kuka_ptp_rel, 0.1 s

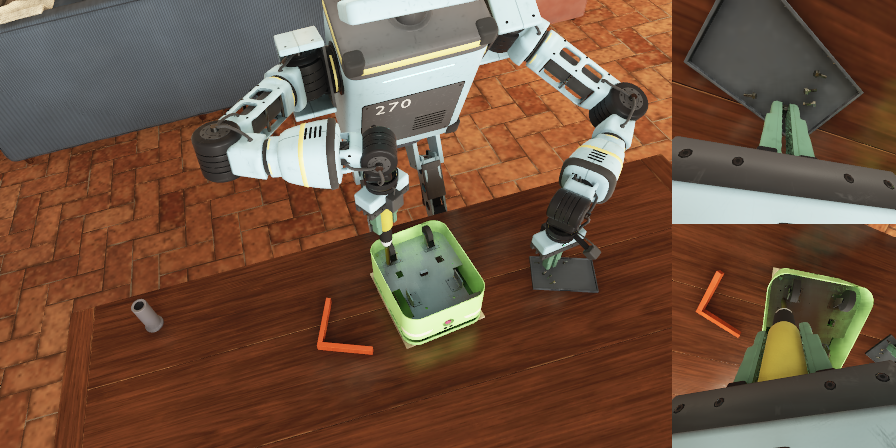R joints 125 43 -95 119 99 -88 45, 419 -169 1014, 0 0 -100, -50 87 0, 36. L joints 79 41 -76 95 64 -84 -119, 488 223 775, 0 0 -100, 14 -99 0, 7. Torso joints 439. Base. Camera 1095 -323 1862, -64 5 -77, 23 97 -13

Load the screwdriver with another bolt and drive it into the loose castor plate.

R: GRIP(25.7)
L: PTP_REL {A1 0.01, A2 -0.01, A3 0.02, A4 -0.09, A5 0.04, A6 0.00, A7 -0.11}
L: GRIP(5.8)
